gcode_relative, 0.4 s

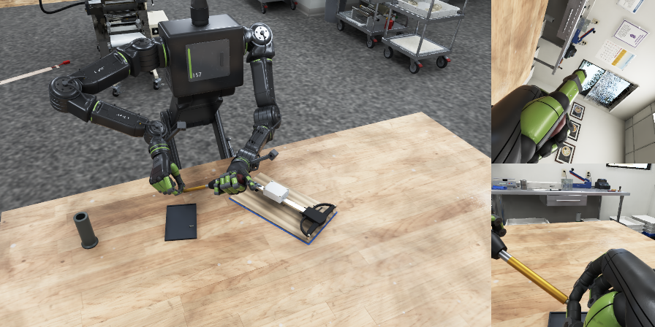R 537 -235 111, 56 37 -74, 78 -55 31, 0, tips 17 41 105, 19 53 107, 7 45 63, -10 43 56, -22 42 51. L 647 -129 250, 30 -56 77, -85 20 48, 0, tips 67 -95 79, 21 -44 80, 5 -37 73, -11 -36 72, -30 -50 78. Base. Camera 1402 -383 907, -73 30 -62, 37 93 1

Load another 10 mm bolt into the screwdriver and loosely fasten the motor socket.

T1 G91 G1 X-0.7 Y2.3 Z0.0 A6.1 B7.2 C3.2 S0.0
T1 M100 (thumb) -0.5 -1.3 2.0
T1 M100 (index) -0.3 1.2 0.8
T1 M100 (middle) 0.0 -1.1 2.0
T1 M100 (ring) 0.1 -0.2 2.3
T1 M100 (little) 0.7 -1.0 2.0
T2 G91 G1 X0.4 Y0.0 Z-0.1
